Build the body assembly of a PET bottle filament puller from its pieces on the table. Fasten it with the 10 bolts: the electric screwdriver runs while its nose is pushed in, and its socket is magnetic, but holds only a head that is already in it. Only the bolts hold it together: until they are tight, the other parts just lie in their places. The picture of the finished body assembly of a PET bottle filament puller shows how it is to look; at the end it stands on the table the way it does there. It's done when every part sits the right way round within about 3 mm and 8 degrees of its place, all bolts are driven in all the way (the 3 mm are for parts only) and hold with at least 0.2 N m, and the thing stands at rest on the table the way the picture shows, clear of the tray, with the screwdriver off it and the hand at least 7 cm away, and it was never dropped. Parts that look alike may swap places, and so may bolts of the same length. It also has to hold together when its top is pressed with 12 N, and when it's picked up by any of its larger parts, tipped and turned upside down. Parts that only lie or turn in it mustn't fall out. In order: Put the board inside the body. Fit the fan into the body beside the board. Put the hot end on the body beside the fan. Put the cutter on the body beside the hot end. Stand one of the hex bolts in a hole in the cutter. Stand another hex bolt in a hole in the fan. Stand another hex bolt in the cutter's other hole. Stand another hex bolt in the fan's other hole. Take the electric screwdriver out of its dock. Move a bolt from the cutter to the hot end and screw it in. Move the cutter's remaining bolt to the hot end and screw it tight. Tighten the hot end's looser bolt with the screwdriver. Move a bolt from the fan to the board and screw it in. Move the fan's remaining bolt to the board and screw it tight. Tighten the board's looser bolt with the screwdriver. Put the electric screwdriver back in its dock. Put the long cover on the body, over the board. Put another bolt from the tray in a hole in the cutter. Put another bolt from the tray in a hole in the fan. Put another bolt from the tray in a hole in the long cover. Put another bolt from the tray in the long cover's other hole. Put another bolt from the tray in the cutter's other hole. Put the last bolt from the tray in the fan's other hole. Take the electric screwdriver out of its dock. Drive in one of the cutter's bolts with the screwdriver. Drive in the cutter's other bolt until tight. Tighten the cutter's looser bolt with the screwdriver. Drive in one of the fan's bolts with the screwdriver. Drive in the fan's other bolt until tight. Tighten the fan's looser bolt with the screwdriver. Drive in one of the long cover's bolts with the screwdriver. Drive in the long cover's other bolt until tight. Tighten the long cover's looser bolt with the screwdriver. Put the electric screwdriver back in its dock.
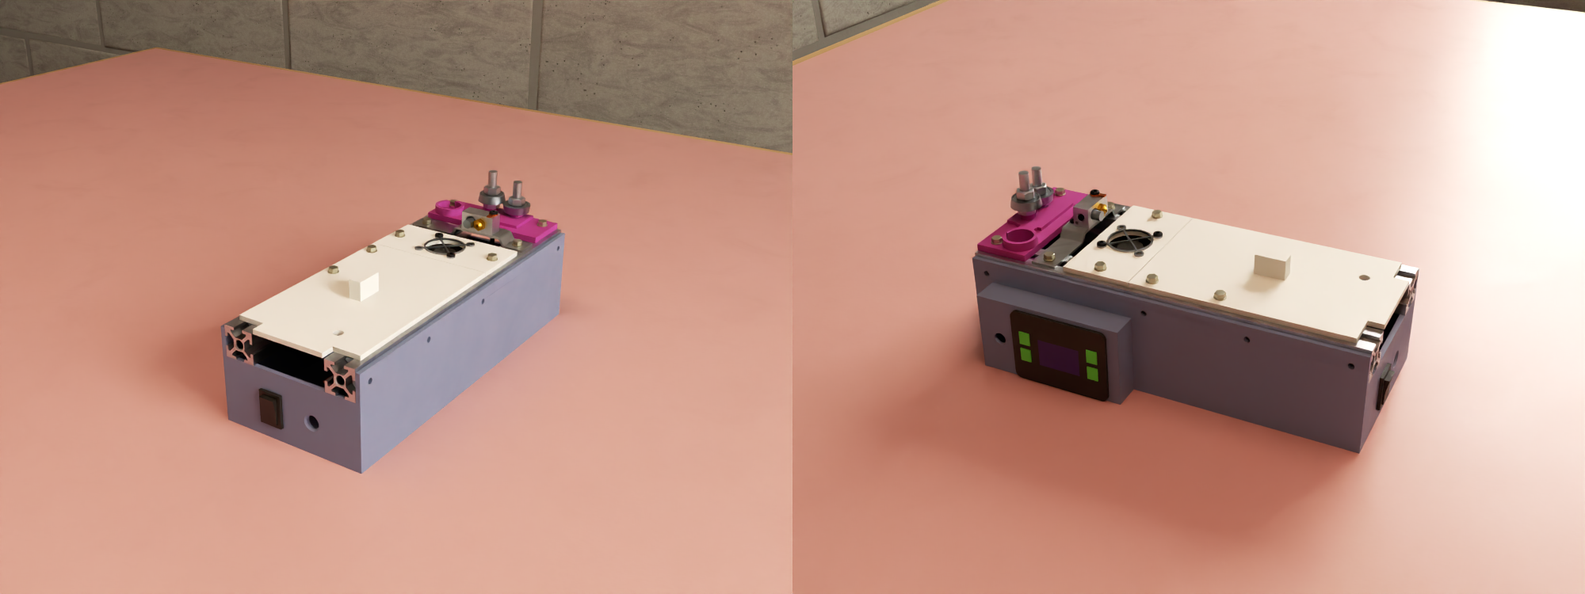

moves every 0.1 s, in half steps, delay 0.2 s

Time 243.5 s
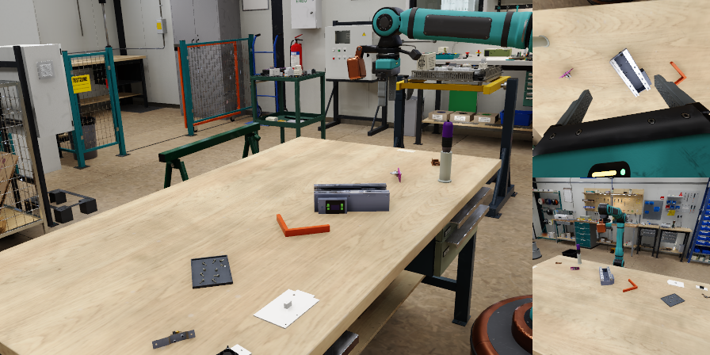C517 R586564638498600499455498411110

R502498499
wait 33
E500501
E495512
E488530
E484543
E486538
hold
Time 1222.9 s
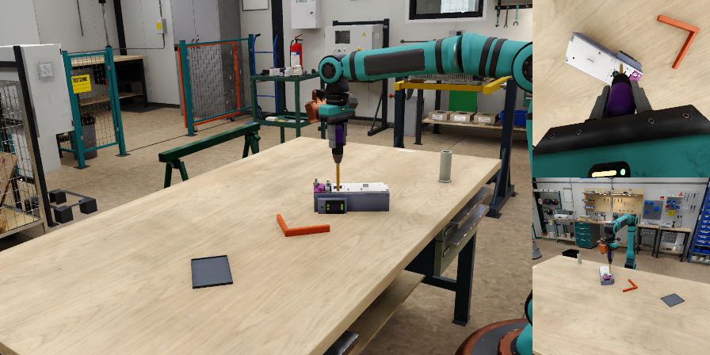C517 R548595633501600500421500438035

hold
hold
hold
hold
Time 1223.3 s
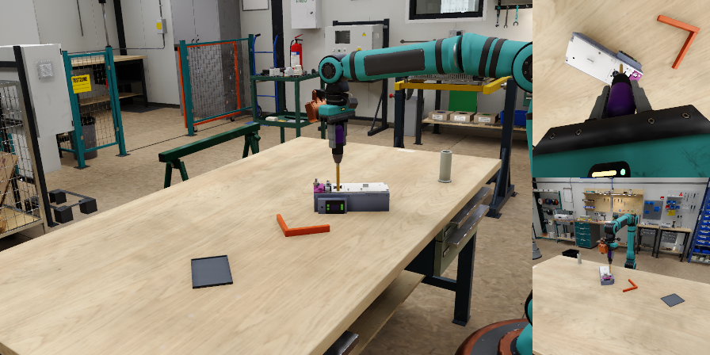C517 R548595633501600500421500438035

hold
hold
hold
hold
hold
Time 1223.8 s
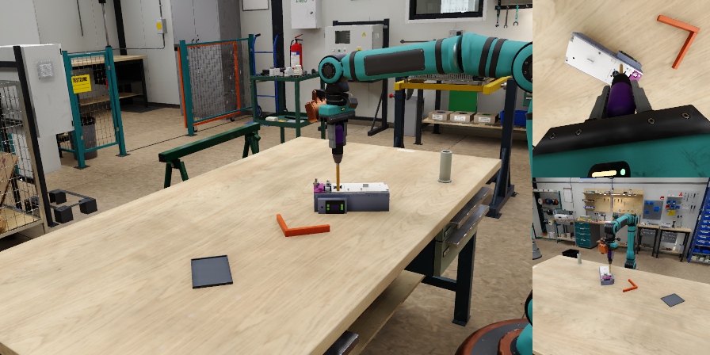C517 R548595633501600500421500438035

hold
hold
hold
hold
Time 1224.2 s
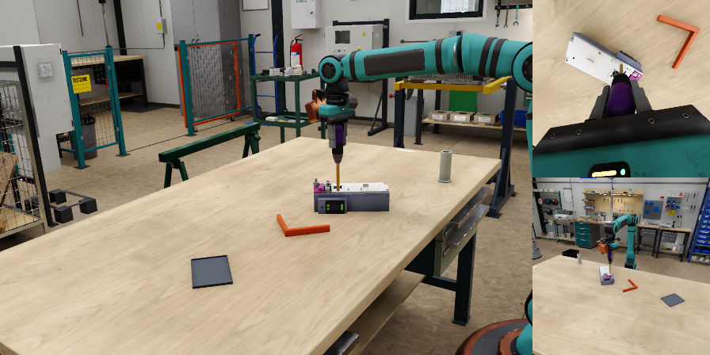C517 R548595633501600500421500438035

hold
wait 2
R502500497
R502498497498498499500
R502496497498494499500
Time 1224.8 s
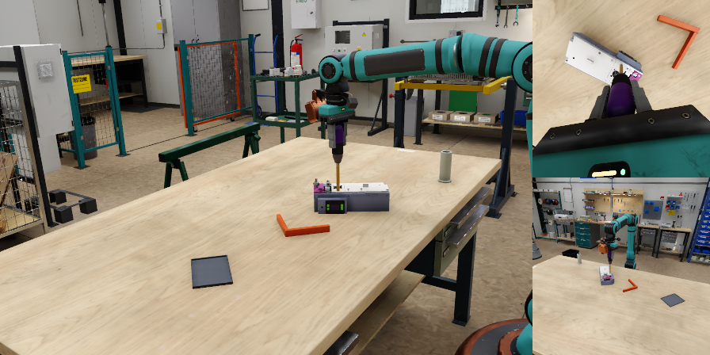C517 R548595633501600500421500438035

R501476496498492499500
R502434494
R503406497
R504410508499496502500
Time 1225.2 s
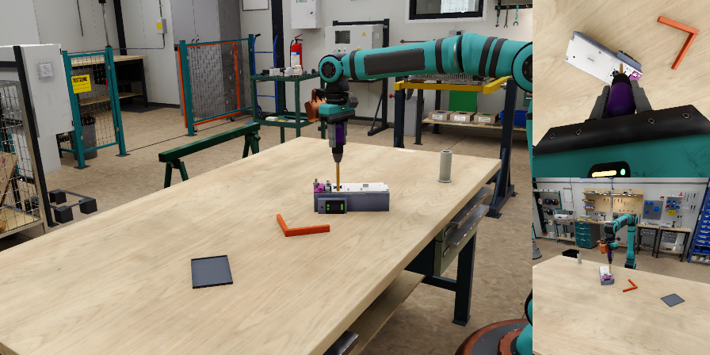C517 R547595633501600499423500436035

R505446525500490500500
R505480549500480500500
R507504568500474500500
R508520579500470500500
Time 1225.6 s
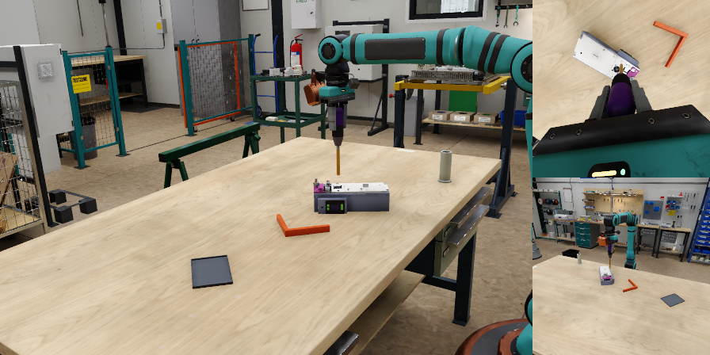C517 R548581634501600499425500434035

R506532572500474500500
R504536550500482500500
R503530523
R502516506
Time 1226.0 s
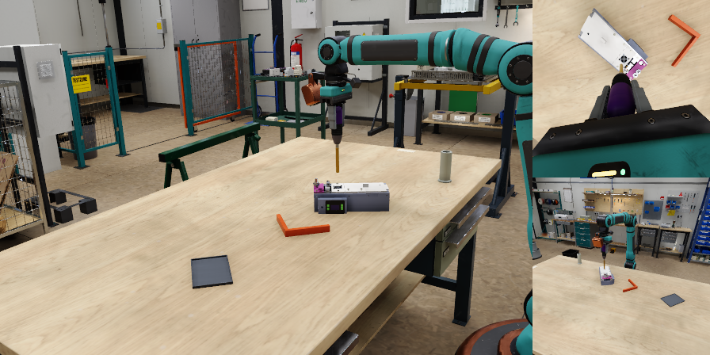C517 R549584647501600499437500422035

R502502499503498500500
R500496497
hold
hold
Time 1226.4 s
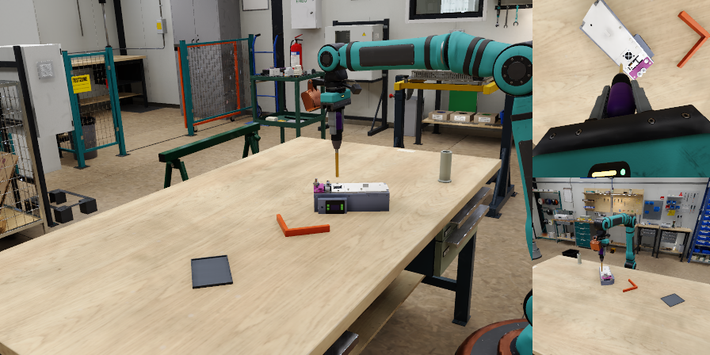C517 R549589651501600499440500420035

hold
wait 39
R500500497
R500506497
R502510499
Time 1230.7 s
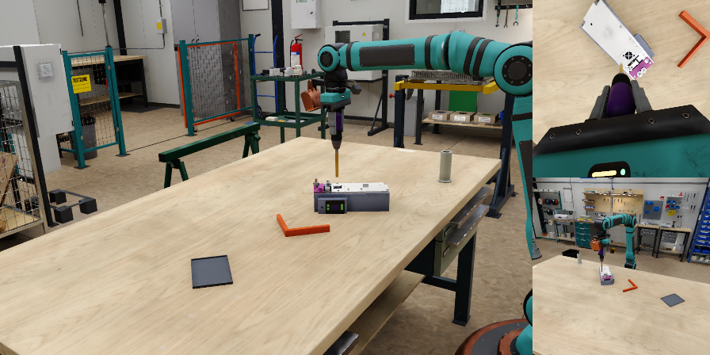C517 R549589650501600500440500420035

R503510498
R503510498
R503510498
R503508498
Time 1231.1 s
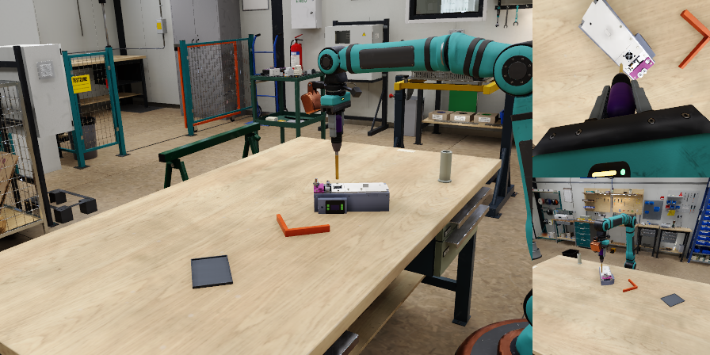C517 R549591650501600500440500420035

R502508496
R502504496
R500504497
R500502497
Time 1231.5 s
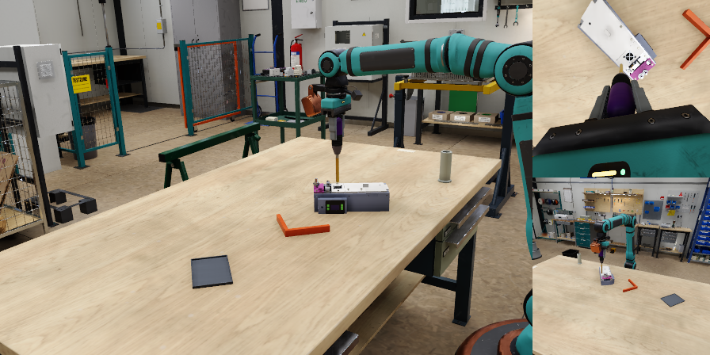C517 R549593650501600500440500420035

R500502497
R500504497
hold
hold
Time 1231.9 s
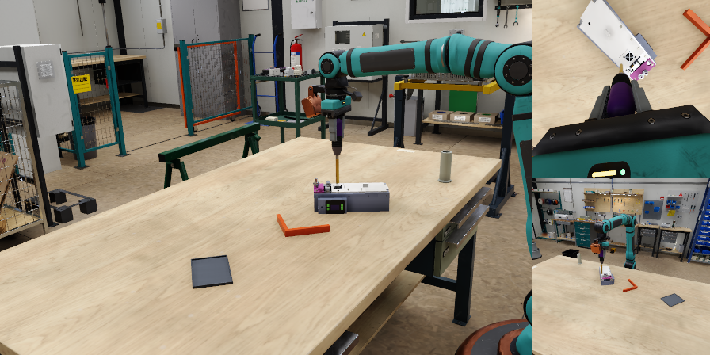C517 R549594650501600500440501420035

hold
hold
hold
hold
